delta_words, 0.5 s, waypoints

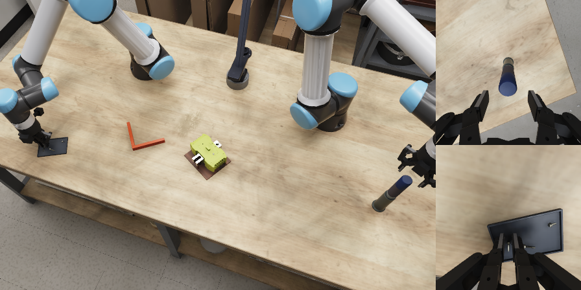R -710 1191 714, 0 100 0, 99 0 -11, 12. L 574 955 453, 0 100 0, 65 0 -76, 62. Camera 1221, -1 86 51, 100 1 0

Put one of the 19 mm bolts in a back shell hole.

R down 3 tipaway 0 close 4 L right 0
